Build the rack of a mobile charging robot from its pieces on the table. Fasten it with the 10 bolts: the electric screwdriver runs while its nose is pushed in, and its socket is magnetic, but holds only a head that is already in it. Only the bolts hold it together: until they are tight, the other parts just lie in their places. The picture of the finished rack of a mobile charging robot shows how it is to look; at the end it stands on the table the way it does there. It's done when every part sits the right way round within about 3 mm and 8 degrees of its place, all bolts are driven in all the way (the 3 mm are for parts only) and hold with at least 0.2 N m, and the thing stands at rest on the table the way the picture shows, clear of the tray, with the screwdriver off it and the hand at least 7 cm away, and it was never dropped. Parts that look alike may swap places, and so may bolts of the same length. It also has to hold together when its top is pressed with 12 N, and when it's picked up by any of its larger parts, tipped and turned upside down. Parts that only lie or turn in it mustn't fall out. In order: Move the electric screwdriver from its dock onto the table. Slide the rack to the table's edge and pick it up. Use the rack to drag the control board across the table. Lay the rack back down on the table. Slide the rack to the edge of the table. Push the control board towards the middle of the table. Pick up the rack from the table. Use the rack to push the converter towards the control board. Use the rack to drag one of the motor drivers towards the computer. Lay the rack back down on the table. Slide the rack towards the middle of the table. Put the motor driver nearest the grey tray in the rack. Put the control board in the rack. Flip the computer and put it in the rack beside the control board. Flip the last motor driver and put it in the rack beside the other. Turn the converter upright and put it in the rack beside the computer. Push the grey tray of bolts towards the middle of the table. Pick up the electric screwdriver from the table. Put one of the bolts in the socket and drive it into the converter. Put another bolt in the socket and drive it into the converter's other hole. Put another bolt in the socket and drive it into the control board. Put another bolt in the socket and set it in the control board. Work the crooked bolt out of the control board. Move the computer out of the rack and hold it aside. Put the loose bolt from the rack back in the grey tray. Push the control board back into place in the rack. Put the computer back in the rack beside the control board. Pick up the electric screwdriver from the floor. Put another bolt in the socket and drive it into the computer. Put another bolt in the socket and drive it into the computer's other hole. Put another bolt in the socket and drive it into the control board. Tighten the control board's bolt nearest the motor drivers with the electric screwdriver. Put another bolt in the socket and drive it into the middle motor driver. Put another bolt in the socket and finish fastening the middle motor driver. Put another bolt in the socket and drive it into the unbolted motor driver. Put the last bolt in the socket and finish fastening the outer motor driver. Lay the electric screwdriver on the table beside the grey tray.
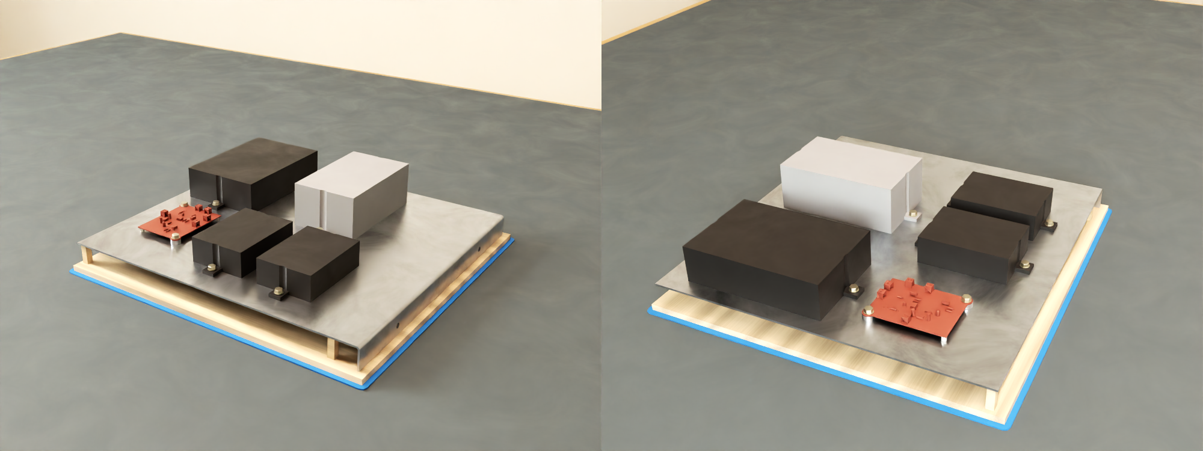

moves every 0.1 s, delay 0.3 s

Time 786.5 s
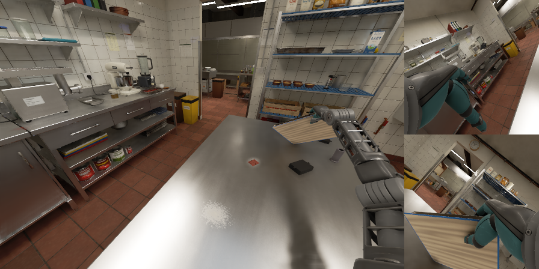C530 R663581437525580555517440579019t515527625i520561625m504560625r487558621e627582308 L387614256478587545536550421096t515512623i522394624m504394625r488393622e410592125 E454530

Re491508509
Re490510510
Re488512511
Re487514512
Re485516514
Re483518515
Re481520517
Re479522518
Re477524520
Re474526522
Re471529524
Re468531526
Re465533529
Re462535531
Re458537534
Re456537535
Re456537535
Re456537535
Re456537535
Re456537535
Re456537535
Re456537535
Re456537535
Re456537535
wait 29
Rm500493497
hold
Ri500474487
hold
hold
Ri500473487
hold
